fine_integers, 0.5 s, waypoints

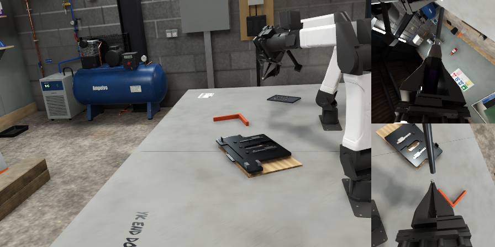R 324 -248 217, 40 56 -73, 91 -20 35, 2. L 327 -143 325, 69 -70 -15, 55 65 -51, 30. Camera 276 1222 540, 25 -91 -32, -97 -23 -10
32367,-24781,21697,-20528,-18876,-10840,177,32670,-14310,32469,2234,18127,-9747,2972

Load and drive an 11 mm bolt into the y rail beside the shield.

32464,-24093,22135,-20979,-17477,-10725,0,32664,-14305,32456,2234,18127,-9747,1972
